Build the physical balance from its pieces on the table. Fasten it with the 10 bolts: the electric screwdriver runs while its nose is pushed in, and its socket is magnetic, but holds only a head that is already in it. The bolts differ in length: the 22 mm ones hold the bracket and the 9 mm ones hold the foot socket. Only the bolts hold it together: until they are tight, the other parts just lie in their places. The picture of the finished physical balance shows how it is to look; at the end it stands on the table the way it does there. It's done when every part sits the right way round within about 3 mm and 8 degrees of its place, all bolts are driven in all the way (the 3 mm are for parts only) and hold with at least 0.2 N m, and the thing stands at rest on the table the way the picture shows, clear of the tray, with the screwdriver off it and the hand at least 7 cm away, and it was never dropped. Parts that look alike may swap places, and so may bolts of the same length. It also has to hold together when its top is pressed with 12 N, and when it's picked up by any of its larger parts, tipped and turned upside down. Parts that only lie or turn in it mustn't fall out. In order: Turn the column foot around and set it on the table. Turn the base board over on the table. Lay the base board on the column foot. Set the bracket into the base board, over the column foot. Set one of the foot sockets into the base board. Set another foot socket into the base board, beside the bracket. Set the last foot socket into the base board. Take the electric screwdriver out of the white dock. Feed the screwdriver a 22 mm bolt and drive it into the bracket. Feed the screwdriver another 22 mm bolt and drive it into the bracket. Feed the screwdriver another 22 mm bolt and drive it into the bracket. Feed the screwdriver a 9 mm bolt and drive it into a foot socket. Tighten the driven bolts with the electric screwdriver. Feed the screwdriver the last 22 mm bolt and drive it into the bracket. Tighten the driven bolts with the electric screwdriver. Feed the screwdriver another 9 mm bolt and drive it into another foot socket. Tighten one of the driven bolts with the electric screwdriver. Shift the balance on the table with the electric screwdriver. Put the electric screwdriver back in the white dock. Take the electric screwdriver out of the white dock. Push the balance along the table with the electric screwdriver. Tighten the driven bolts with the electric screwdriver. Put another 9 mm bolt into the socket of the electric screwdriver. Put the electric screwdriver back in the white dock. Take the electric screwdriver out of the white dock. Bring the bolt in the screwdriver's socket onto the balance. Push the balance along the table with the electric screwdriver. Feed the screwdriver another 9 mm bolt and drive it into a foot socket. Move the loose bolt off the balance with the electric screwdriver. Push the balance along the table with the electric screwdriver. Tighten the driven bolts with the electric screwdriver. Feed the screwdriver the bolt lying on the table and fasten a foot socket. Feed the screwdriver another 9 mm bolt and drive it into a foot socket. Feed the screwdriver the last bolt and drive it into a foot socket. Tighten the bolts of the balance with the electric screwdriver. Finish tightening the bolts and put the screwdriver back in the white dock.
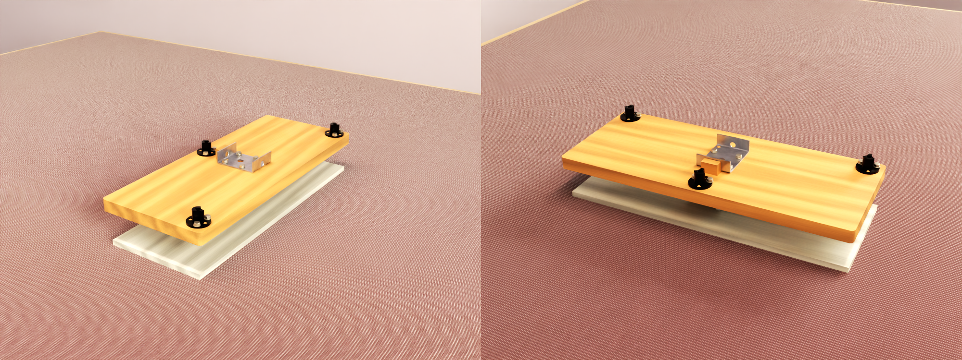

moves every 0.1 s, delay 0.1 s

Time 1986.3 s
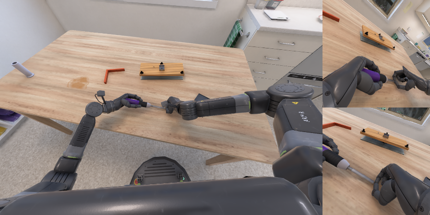C558 R507640339463593502503498600000t518539606i519551608m507544566r490542558l478541553e598570305 L468626340594534491498481402023t515474624i523437625m506436625r490457556l478458551e406621244 E497553

R500497499
R499498499
hold
R499500499
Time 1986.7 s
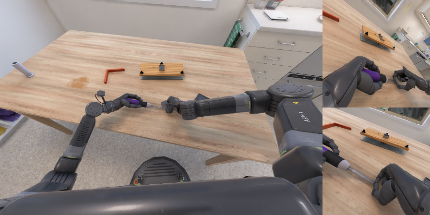C558 R506639339463593502503498600000t518539606i519551608m507544566r490542558l478541553e598570305 L468626340594534491498481402023t515474624i523437625m506436625r490457556l478458551e405621244 E497553

R499501499
hold
hold
hold
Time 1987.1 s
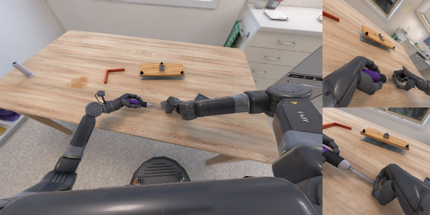C558 R506640339463593502503498600000t518539606i519551608m507544566r490542558l478541553e598570305 L468626340594534491498481402023t515474624i523437625m506436625r490457556l478458551e406621244 E497553

hold
R500500499
hold
hold
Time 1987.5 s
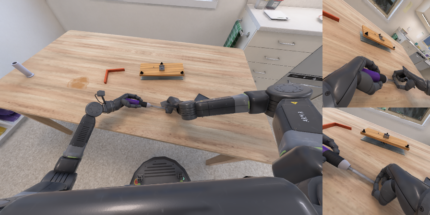C558 R506640339462593502503498600000t518539606i519551608m507544566r490542558l478541553e598570305 L468626340594534491498481402023t515474624i523437625m506436625r490457556l478458551e405621244 E497553

hold
Ri500497499 L500499500496498501500
R500499498 L500499500490496501500
L500499500484495501500
